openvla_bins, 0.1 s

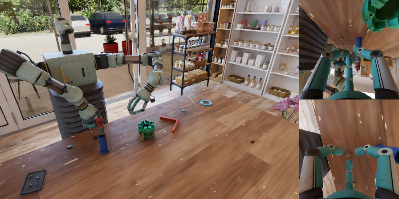R -298 145 1035, 34 71 62, -7 67 -74, 33, tips 0 -25 132, 21 12 132, -21 12 132. L -103 63 1047, -61 79 8, 75 60 -27, 15, tips 0 20 146, 6 -4 141, -17 -9 147. Base. Camera 1460, -1 -89 -46

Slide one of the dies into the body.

125 133 130 126 139 149 64 128 128 128 129 128 128 128 128 128 132 128 128 143 112 118 1 128 128 128 128 128 128 128 128 128 128 128 128
